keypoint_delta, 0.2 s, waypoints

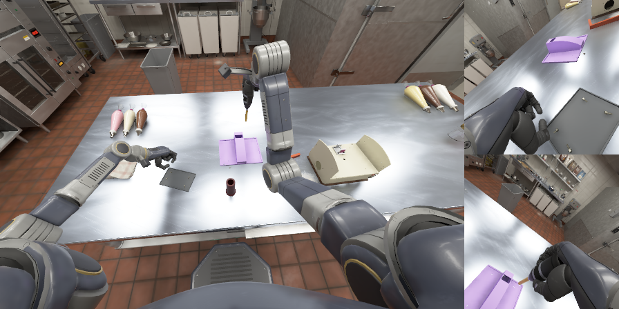R 59 342 512, -1 99 14, -8 -14 99, 26, tips 14 27 124, 23 68 125, 6 69 125, -10 43 56, -22 42 51. L -298 639 409, 18 98 -7, -57 4 -82, 3, tips 17 -34 107, 18 -61 108, 6 -44 74, -10 -40 66, -22 -39 59. Base. Camera 674, 0 80 59, 100 0 0

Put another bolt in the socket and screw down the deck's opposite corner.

R500499500499498514502502485t504529489i498485495m501486495r500499501l500500500 L481506492499500501498500490t500500500i500500500m500500500r500500500l500500499 B500500500
